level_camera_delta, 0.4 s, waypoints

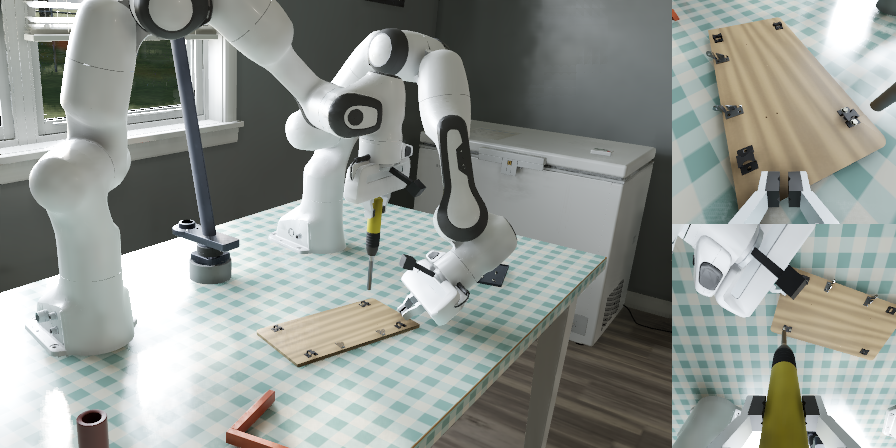R 106 406 1341, 0 100 0, -59 0 -81, 29. L 182 611 1281, -76 63 -19, -24 0 97, 7. Camera 635, 2 31 95, 100 -5 0

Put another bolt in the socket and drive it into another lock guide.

R500494500500500500471 L514465515485512496502
